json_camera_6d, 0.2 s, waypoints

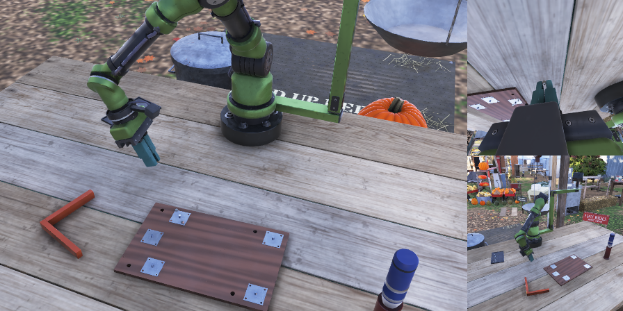R -195 9 1074, 37 78 51, 27 -62 74, 7. Camera 1502, -1 -77 -64
{"arm": {"position": [-0.195, 0.009, 1.074], "rotation": [-0.890, 0.134, 0.437, 0.270, -0.617, 0.739], "gripper": 0.007}}

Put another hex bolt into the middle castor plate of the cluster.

{"arm": {"position": [-0.189, 0.039, 1.034], "rotation": [-0.887, 0.130, 0.444, 0.280, -0.613, 0.739], "gripper": 0.008}}
